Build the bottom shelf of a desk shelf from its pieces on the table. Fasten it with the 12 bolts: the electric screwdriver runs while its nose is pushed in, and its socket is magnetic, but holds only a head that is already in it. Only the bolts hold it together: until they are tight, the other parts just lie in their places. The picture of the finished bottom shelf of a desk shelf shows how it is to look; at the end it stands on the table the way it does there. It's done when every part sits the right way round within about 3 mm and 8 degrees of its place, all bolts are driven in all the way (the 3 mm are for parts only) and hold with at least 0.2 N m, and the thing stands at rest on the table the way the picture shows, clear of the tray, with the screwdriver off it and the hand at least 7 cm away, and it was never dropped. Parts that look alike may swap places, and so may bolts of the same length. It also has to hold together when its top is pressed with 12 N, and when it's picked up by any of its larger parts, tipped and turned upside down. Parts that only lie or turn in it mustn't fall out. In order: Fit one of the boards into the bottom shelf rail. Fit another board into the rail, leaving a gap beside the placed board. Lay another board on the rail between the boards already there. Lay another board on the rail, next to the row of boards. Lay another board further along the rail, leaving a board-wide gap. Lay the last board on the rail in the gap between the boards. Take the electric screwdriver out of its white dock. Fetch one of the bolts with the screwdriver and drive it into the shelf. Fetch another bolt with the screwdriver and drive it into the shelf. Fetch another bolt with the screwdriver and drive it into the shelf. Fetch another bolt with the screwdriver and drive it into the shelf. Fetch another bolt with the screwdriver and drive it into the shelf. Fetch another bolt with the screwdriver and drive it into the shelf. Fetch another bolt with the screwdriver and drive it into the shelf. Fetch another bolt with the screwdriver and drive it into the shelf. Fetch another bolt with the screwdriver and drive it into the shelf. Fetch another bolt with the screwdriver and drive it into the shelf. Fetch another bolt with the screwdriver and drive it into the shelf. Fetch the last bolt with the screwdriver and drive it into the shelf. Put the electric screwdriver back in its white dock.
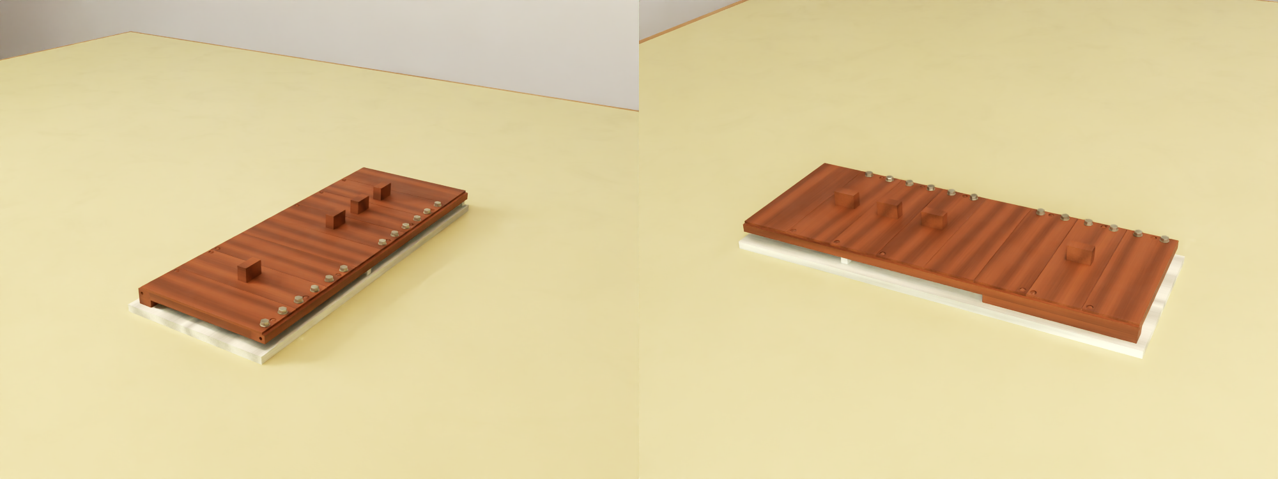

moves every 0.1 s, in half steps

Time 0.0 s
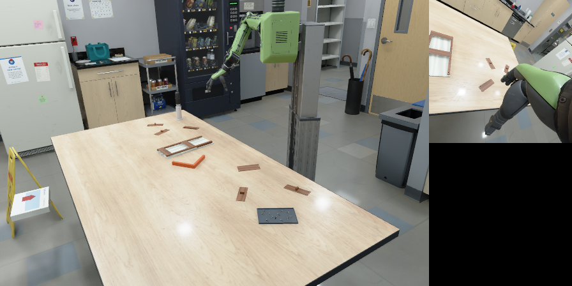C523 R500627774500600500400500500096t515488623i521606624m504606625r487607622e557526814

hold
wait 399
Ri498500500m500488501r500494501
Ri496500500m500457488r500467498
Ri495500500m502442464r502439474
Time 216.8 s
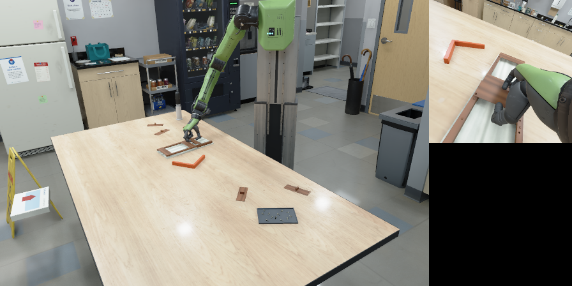C523 R461685698515596475419497441020t517523607i517571607m506545565r490542557e502581755

Rt499503499
hold
hold
hold
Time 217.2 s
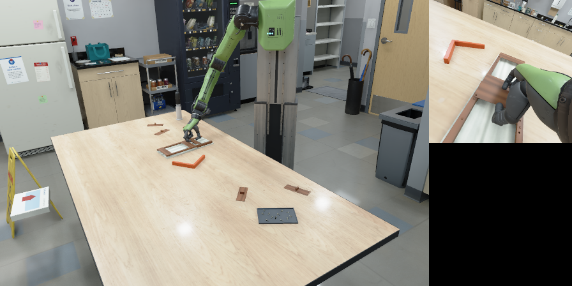C523 R461685698515596475419497441020t516523607i517571607m506545565r490542557e502581755

Rt501503499
hold
hold
hold
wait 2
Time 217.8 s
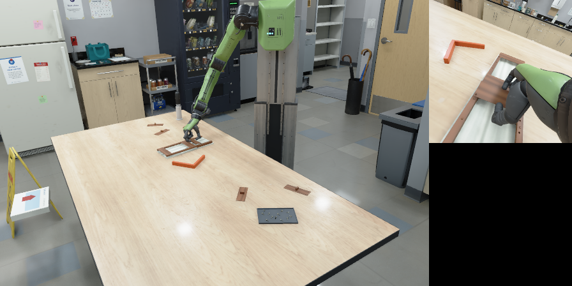C523 R461685698515596475419497441020t516523607i517571607m506545565r490542557e502581755

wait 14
Rt501504499
hold
hold
hold
hold
Ri500497499
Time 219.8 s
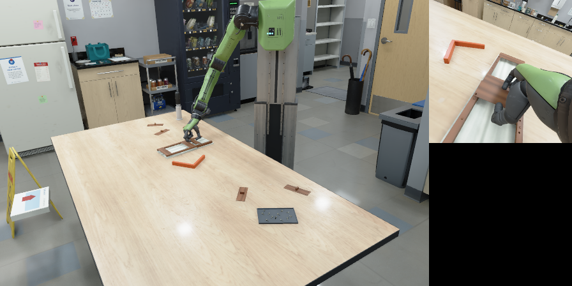C523 R461685698515596475419497441020t517523607i517571607m506545565r490542557e502581755

hold
hold
hold
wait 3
R502502499
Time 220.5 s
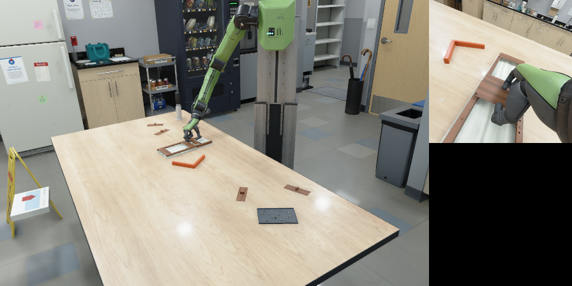C523 R461685698515596475419497441020t517523607i517571607m506545565r490542557e502581755

R502504499
R502504499
R500504500
hold
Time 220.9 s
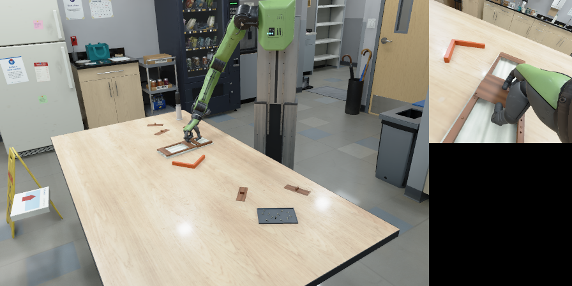C523 R461686698515596475419497441020t517523607i517571607m506545565r490542557e503582754

R498502501
Rt500504499
R500502500499500498500
hold
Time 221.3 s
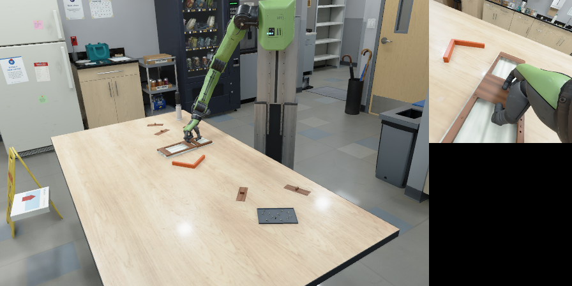C523 R461687698515596474419497442020t517523607i517571607m506545565r490542557e503582754

R500500500500500500500
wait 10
Rt500504498
hold
hold
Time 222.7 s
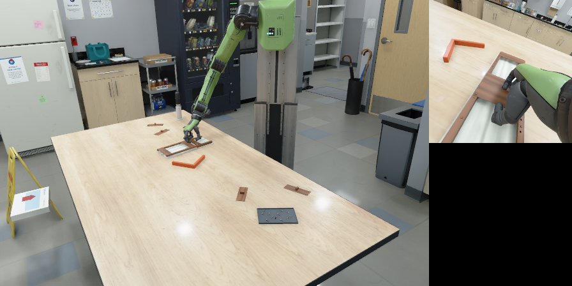C523 R461687698515596475419497442020t517523606i517571607m506545565r490542557e503582754

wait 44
Rt499504499
hold
hold
hold
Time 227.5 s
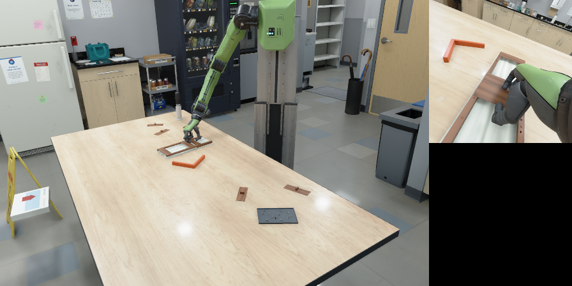C523 R461687698515596475419497442020t516523606i517571607m506545565r490542557e503582754

R500500500
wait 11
Rt500502499i500498499
Rt500501500i500499500
Rt500499500i500501500
Rt500498500i500502500
R502502499t500499500i500501500
Rt500498500i500502500
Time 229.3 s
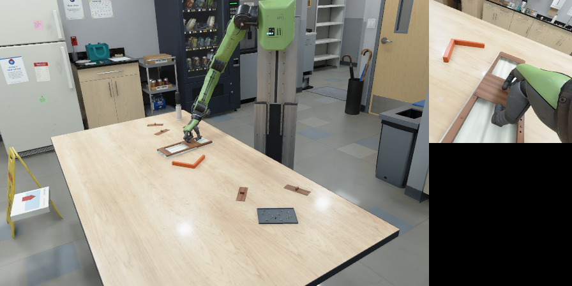C523 R461687698515596475419497442022t516521607i517573607m506545565r490542557e503582754

R500500497t500497500i500503500m500499504r500499504
hold
Ri499503500m500499504
Ri500501500
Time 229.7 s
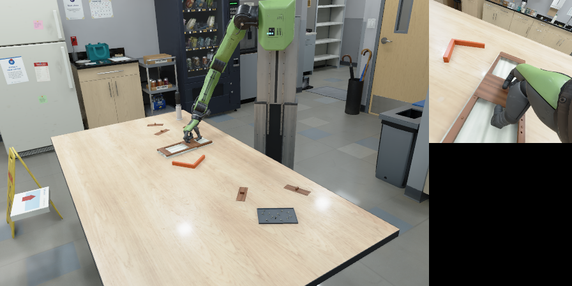C523 R461687698515596474419497442026t516519607i516576607m506544569r490541561e503582753

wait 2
R500498500
R500494500m500500502r500499502
R500488500m500500503r500499503
R500484500502498499500m500500504r500499504
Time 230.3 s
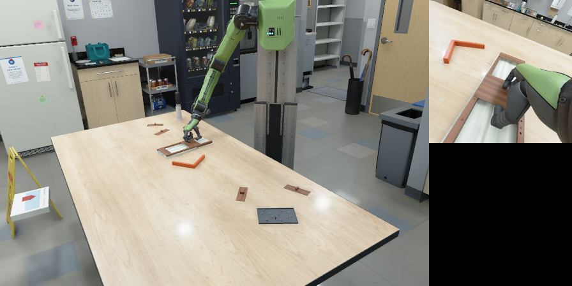C523 R461686698515596474419497442026t516519606i517576607m506543571r490540562e502581754

R501480502r500500503
R501476502499498498500
R501478502
R501488502499500498500
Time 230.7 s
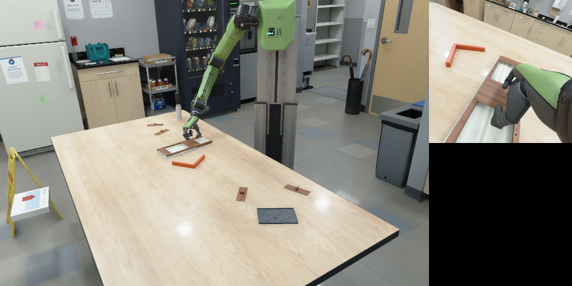C523 R461681698516595475420498440026t516519606i517576607m506543574r490540566e500578758

hold
R500498500500500500500
hold
R500500500
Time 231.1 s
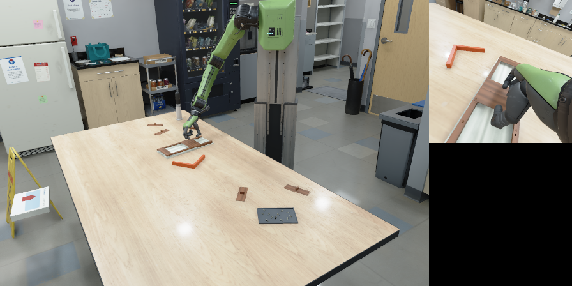C523 R461681698517595475420498440026t516519606i517576607m506543574r490540566e500577759

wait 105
Rt500501500i499499500
R498500497502506499500t501510500i500490501
R495502494504512495500t501512500i501489501
R490502490505522494500i501488500
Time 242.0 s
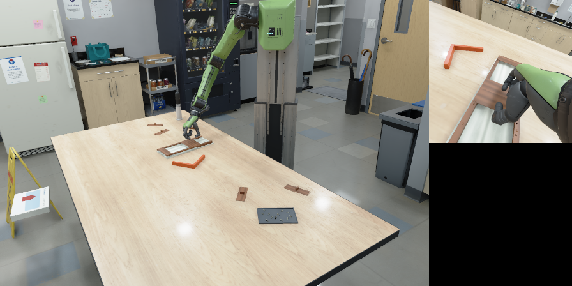C523 R461681697517595475417500444015t517526607i517568608m506543574r490540566e500577758

R486502488507530492500i501494500
R483502485507534489500t501504500i501496500
R485502487507536492500t500495499i501498499
R486502488507536492500t500498499i501495498m500500497r500500497
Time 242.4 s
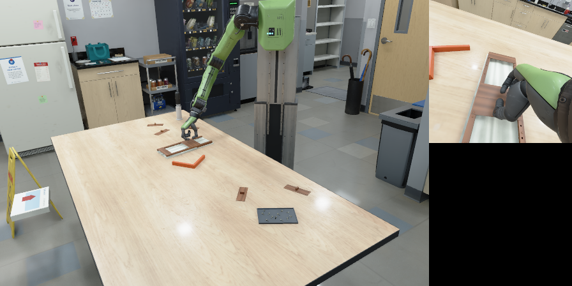C523 R458681695517595475407508465006t518531606i518561608m506543574r490540566e500579756

R487500490507536492500t500499499
R490500490505536494500m500500497r500500497
R491500492505536494500t500502499m500500497r500500497
R489498493506536495500m500500497r500500497
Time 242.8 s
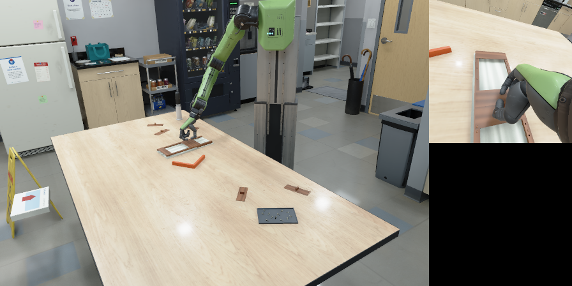C523 R455681693516595475401514491005t517530605i519557606m506543570r490540562e500581753

R491496492505536496500t500502500m500500497r500500497
R494496495505536496500t500502501i499504501m500500502r500500505
R494496495505538496500m500500506
R495496496503538498500t500501501i499503501
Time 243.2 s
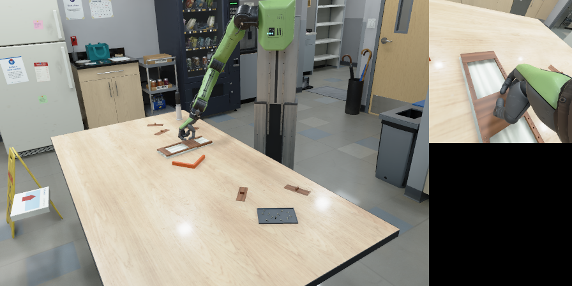C523 R454681692511596474403516518004t517533606i518560607m506543571r490540564e500583749

R496494495504536499500m500500502r500500502
R498494497504536499500m500500501
R499492496504536499500m500500501
R500490497506536501500
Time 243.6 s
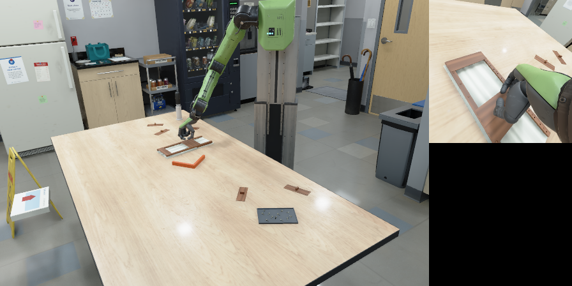C523 R453680691506596474410517541004t517533606i518561608m506543573r490540566e501585745

R499490496506536501500
R500488497504538502500
R502488499504538502500
R504486499505536504500
